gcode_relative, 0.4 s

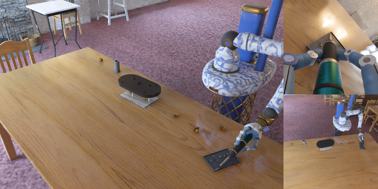R 418 325 54, 95 -10 -30, -2 -97 24, 22, tips 0 -23 145, 16 10 145, -12 7 146. Base. Camera 1389 662 933, -58 -61 -54, -72 69 0

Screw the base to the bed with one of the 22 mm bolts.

G91 G1 X9.4 Y2.6 Z-3.3 A0.0 B0.0 C0.0 S6.7
